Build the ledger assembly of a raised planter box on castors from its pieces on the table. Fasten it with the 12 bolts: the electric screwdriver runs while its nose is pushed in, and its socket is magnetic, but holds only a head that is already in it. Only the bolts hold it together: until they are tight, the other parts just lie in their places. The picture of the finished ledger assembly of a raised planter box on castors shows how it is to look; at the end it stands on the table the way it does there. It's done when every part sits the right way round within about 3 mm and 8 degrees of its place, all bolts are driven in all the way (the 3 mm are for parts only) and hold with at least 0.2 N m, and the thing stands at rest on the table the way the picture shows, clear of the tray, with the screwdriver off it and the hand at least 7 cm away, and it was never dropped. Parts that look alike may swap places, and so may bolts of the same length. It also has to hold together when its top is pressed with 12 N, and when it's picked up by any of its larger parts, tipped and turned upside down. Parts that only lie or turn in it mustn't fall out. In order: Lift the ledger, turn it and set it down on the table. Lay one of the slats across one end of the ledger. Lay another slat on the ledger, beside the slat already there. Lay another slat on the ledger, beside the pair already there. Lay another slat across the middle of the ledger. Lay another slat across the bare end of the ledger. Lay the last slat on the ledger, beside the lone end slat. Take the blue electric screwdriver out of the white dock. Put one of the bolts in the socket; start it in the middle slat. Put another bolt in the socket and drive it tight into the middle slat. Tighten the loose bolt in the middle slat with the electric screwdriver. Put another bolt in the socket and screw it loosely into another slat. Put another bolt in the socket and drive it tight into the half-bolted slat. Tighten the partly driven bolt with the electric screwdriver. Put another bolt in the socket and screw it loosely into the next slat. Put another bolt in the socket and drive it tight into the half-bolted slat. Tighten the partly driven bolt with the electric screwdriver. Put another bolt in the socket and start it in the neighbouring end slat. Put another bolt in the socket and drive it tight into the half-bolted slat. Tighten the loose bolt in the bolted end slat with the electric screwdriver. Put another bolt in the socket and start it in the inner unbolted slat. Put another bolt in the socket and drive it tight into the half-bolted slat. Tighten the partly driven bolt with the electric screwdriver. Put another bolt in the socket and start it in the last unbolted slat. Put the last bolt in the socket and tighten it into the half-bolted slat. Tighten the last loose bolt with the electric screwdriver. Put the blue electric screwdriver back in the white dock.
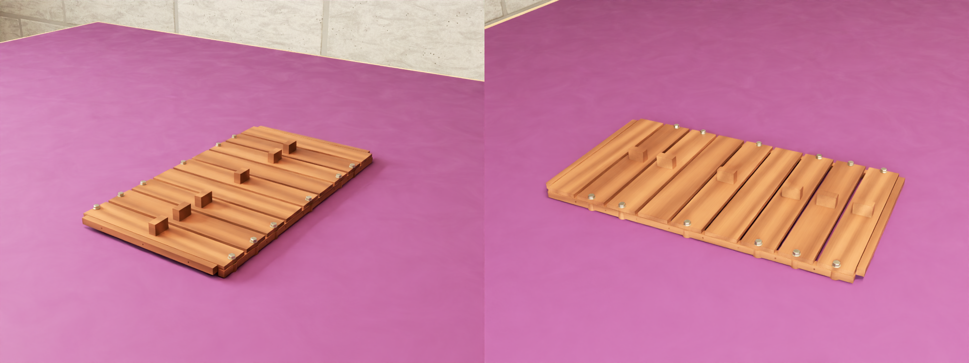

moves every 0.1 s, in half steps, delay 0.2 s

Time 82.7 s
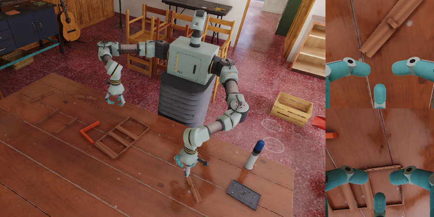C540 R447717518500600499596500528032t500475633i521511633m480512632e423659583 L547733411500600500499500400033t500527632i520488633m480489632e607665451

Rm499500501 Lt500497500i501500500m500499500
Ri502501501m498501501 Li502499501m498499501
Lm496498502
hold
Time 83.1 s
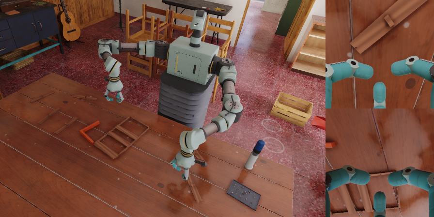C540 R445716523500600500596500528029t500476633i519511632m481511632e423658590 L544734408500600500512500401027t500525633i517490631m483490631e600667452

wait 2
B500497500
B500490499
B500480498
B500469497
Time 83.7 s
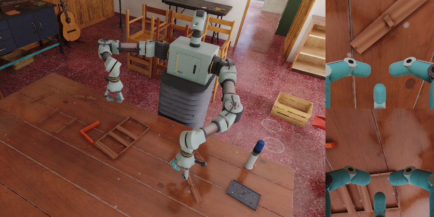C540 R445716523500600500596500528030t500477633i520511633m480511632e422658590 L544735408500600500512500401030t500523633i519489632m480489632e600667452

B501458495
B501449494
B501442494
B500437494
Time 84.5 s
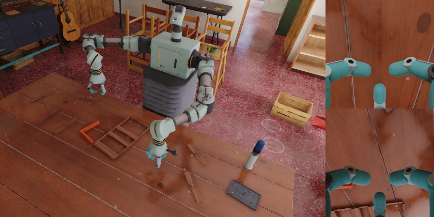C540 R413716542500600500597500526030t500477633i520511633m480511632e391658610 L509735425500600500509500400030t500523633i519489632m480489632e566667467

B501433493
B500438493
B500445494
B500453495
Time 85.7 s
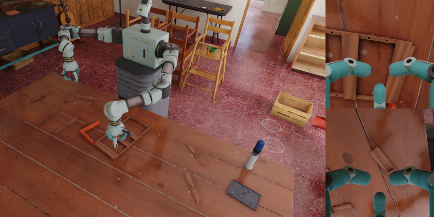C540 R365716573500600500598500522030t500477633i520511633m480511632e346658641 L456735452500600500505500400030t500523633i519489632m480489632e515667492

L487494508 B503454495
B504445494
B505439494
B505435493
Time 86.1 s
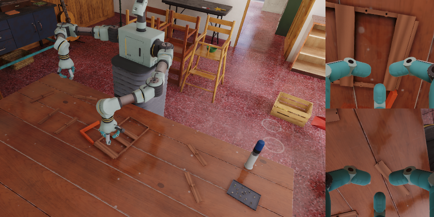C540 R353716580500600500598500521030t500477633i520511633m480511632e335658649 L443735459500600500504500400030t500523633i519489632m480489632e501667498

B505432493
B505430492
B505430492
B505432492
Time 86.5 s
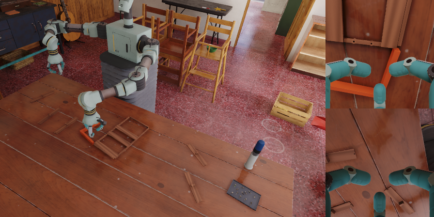C540 R330716594500600500598500519030t500477633i520511633m480511632e313658663 L417735471500600500502500400030t500523633i519489632m480489632e477667509

B504436493
B504442494
B504449494
B504457495
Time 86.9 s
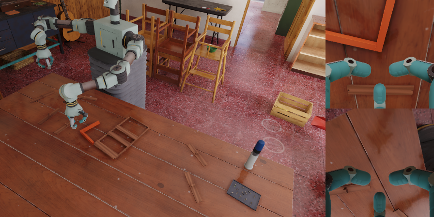C540 R304716611501600500599499517030t500477633i520511633m480511632e290658680 L390734486501600500500500400030t500523633i519489632m480489632e450667522

B503467496
B502478498
R506496499 B501489499
hold
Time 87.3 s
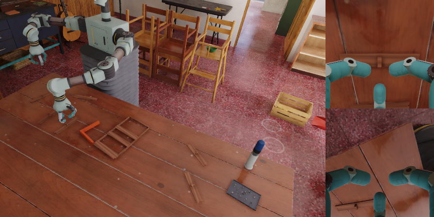C540 R288716621501600500599499515030t500477633i520511633m480511632e275658690 L372734495501600500499500400030t500523633i519489632m480489632e433667530

hold
hold
hold
hold
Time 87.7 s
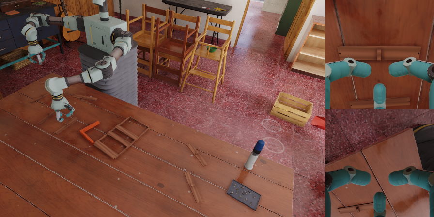C540 R287716622500600500599500515030t500477633i520511633m480511632e273658692 L370734496500600500499500400030t500523633i519489632m480489632e431667532

hold
hold
hold
hold
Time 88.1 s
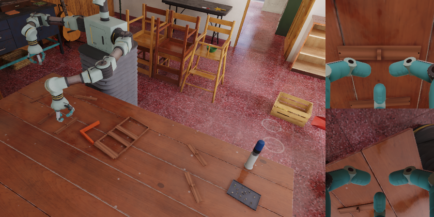C540 R286716623500600500599500515030t500477633i520511633m480511632e273658692 L369734497500600500499500400030t500523633i519489632m480489632e431667532

hold
hold
hold
hold
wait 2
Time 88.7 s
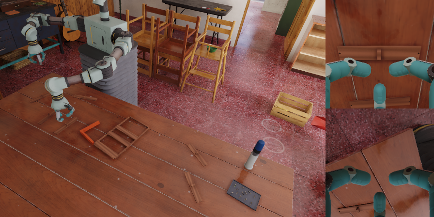C540 R286716623500600500599500515030t500477633i520511633m480511632e273658692 L370734496500600500499500400030t500523633i519489632m480489632e431667532

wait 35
L502498502
L502504502
L504512501
L505528503
L505540503t500497499i498501500m502501500
L505550503i498501499m502501499
L504552501i498501499
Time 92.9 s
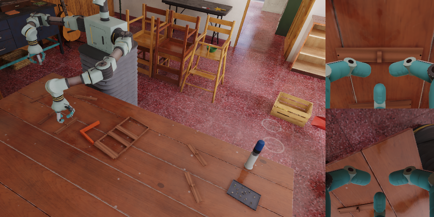C540 R286716623500600500599500515030t500477633i520511633m480511632e273658692 L370737497500600500499500400029t500523633i519489632m480489632e430668532

L504546501i498501499m502501499
L504538501t500499500
L505526503
L505516503t500499500
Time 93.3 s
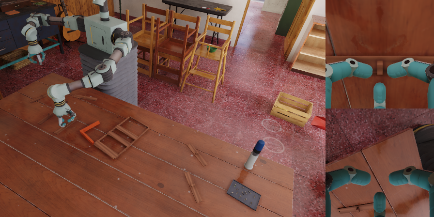C540 R286716623500600500599500515030t500477633i520511633m480511632e273658692 L370746497500600500499500400024t500520632i517490631m482490631e429673533

L502506502
Lt500500501i501500501m500500501
L502498502
hold
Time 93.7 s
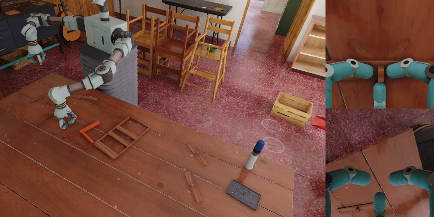C540 R286716623500600500599500515030t500477633i520511633m480511632e273658692 L370750497500600500499500400023t500519632i517490631m483490631e429676534

Lt500496500i497501501m503502501
Lt500495500i496502501m504502501
Lt500495499i496502500m504502500
Lt500496500i495503500m505503500
Lt500496500i495503500m505503500
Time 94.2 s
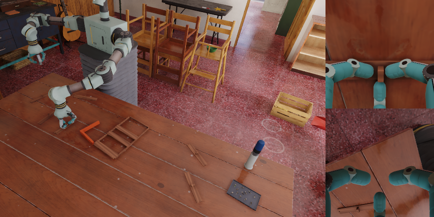C540 R286716623500600500599500515030t500477633i520511633m480511632e273658692 L370750497500600500499500400018t500516633i515491633m485491633e429676534

Lt500496500i495503500m505503500
Lt500500499i499500499m501501499
Lt500499498i497502497m502502497
hold
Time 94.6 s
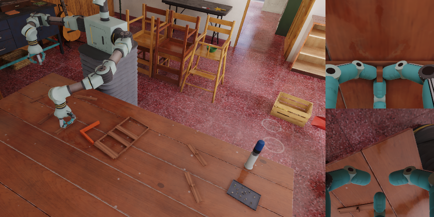C540 R286716623500600500599500515030t500477633i520511633m480511632e273658692 L370750497500600500499500400009t500512633i511494634m490494634e429676534

Lt500498499m502501499
hold
hold
hold
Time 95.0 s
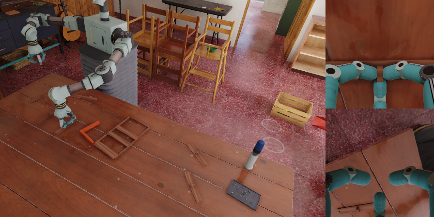C540 R286716623500600500599500515030t500477633i520511633m480511632e273658692 L370750497500600500499500400008t500513632i510494633m490495632e429676534

hold
Li498503498
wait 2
L502496502
L502490502
L502480502
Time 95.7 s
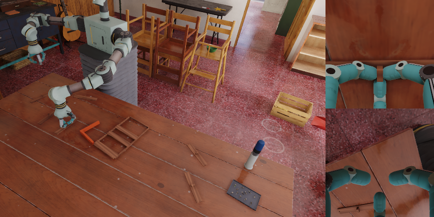C540 R286716623500600500599500515030t500477633i520511633m480511632e273658692 L370750497500600500499500400008t500513632i510494633m491495632e429676534

L506464501500498502500m501500500
L514452502500496502500
L535446502500488500500
L556448505500480500500
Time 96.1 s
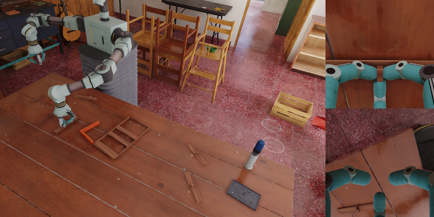C540 R286716623500600500599500515030t500477633i520511633m480511632e273658692 L371746497500600500499500400008t500513632i511494633m491495632e430674533

L584462506500468500500
L603476509500460500500
L619490511502454500500
L625496510502452500500
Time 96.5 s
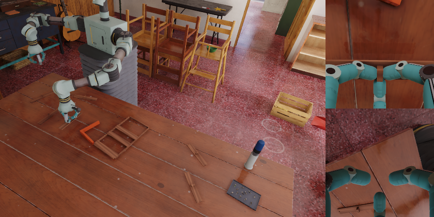C540 R286716623500600500599500515030t500477633i520511633m480511632e273658692 L380738497500600499512499401008t500513632i511494633m491494633e440669530

L629496509502450502500
L630494511500450500500
L630496513500450500500
L628494511500450500500
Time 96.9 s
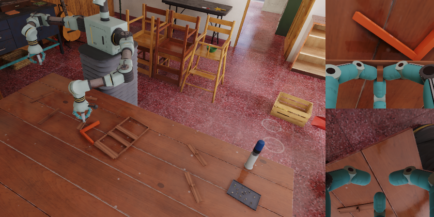C540 R287716623500600500599500515030t500477633i520511633m480511632e273658692 L401738499500600500540500408008t500513632i511494633m491494633e462669530

L628496511502450500500
L627496509502450500500
L628496511502450500500t500497499
L628496511500450500500
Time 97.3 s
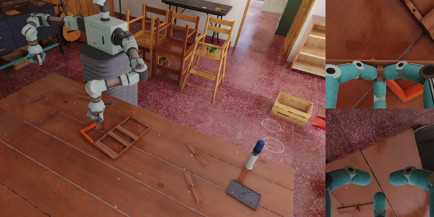C540 R287716623500600500599500515030t500477633i520511633m480511632e273658692 L423737500499600500566500425008t500513632i511494633m491494633e482669535

L628496511500450500500
L628496513500452500500
L628496511502452500500
L628496511500452500500
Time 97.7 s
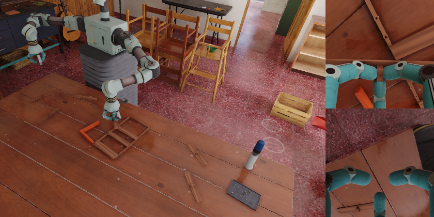C540 R287716623500600500599500515030t500477633i520511633m480511632e273658692 L445737502499600500585500447008t500512633i511494633m491494633e500667543

L621500510500452500500
L613506512500456498500
L593512509500464498500
L570518507500472500500
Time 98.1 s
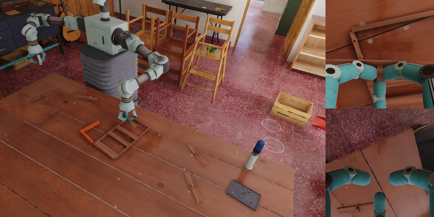C540 R287716623500600500599500515030t500477633i520511633m480511632e273658692 L467737504499600500596501474008t500512633i511494633m491494633e514664553

L543522505500482500500
L523520504m500501500
L507514503
L502504502
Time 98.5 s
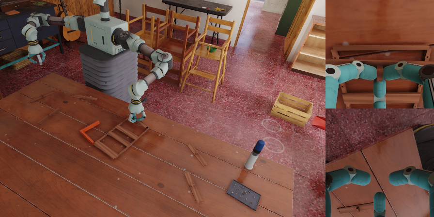C540 R287716623500600500599500515030t500477633i520511633m480511632e273658692 L479741504500600500599500490008t500512633i511494633m491494633e520661559

hold
hold
hold
hold
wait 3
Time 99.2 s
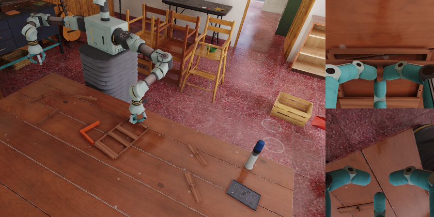C540 R287716622500600500599500515030t500477633i520511633m480511632e273658692 L479742504500600500600500490008t500512633i511494633m490495633e520661559

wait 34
Lm501500499
hold
hold
hold
Lm501501500
hold
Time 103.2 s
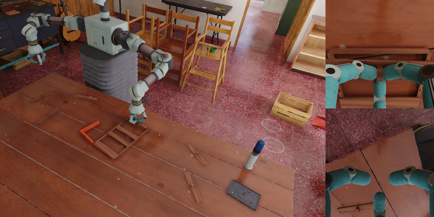C540 R287716622500600500599500515030t500477633i520511633m480511632e273658692 L479742505500600500600500490008t500512633i511494633m491494632e520661559

hold
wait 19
L500500502
L500506502500498498500
L500514502501496496500
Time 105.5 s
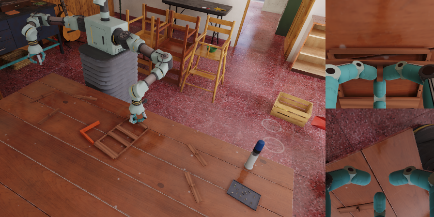C540 R287716622500600500599500515030t500477633i520511633m480511632e273658692 L479742504500600500600500490008t500512633i511494633m491494633e520661559

L500522500501496496500
L500524500501496496500
L500520502
L500512502
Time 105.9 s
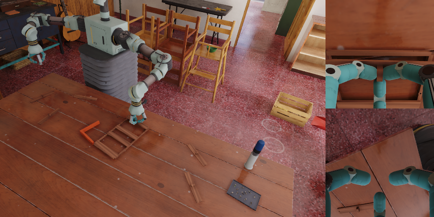C540 R287716623500600500599500515030t500477633i520511633m480511632e273658692 L479745504502600500600498492008t500512633i511494633m491494633e519662558

hold
Lt500499499i498502499
Lt500499500i499500500m501500500
Lt500501500i501499500m499499500
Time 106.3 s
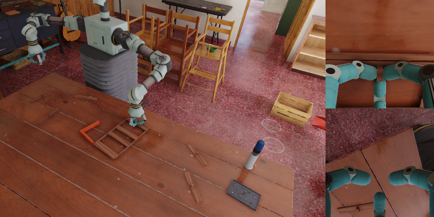C540 R287716622500600500599500515030t500477633i520511633m480511632e273658692 L479748504503600501600497493008t500512633i511494633m491494633e518664557

Lt500503500i503499500m497499500
Lt500504500i504498500m496498500
Lt500505500i504498500m495497500
hold
hold
